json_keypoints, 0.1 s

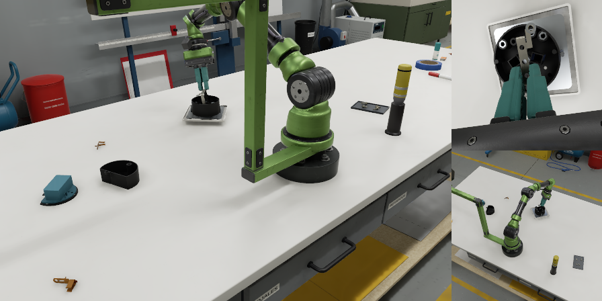R 473 -36 863, -37 14 -92, 71 68 -18, 9. Camera -573 751 1269, 69 -58 -44, -65 -76 -2
{"arm": {"points": [516.8, -52.8, 973.7, 462.7, -45.9, 865.8, 483.3, -26.0, 860.7]}}

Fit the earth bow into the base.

{"arm": {"points": [516.9, -52.6, 970.7, 465.8, -42.9, 862.0, 480.1, -29.0, 858.4]}}
